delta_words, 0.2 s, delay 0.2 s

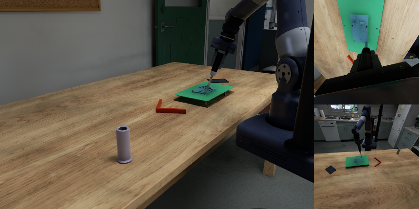R 276 240 1255, -31 95 1, 91 30 -30, 28. Base. Camera 417, 0 33 95, 100 1 0

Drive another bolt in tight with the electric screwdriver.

R left 2 up 1 away 1 tipaway 0 close 28 B500500500
